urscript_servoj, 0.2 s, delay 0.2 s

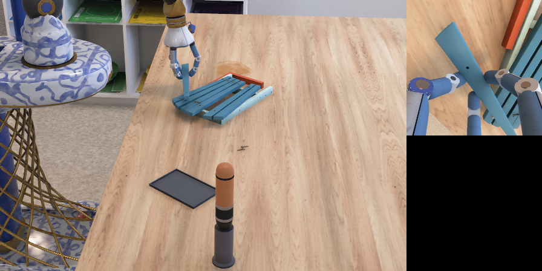R joints -27 31 -5 124 -15 21 88, 437 123 65, 12 -9 -99, 61 -78 15, 26, tips 0 -20 146, 20 12 147, -17 10 146. Torso joints 522. Base. Camera 632 -1795 903, -6 87 -48, 100 7 0
servoj([-0.4707, 0.5470, -0.0809, 2.1580, -0.2543, 0.3728, 1.5435])
rq_move(208)
set_thumb([0.000, -0.020, 0.146])
set_index([0.020, 0.012, 0.147])
set_middle([-0.017, 0.010, 0.146])
set_torso([0.522])
set_base([0.000, 0.000, 0.0000])

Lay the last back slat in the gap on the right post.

servoj([-0.2191, 0.5167, 0.0938, 2.1558, -0.2424, 0.4347, 1.1895])
rq_move(234)
set_thumb([0.000, -0.018, 0.145])
set_index([0.012, 0.009, 0.144])
set_middle([-0.013, 0.011, 0.145])
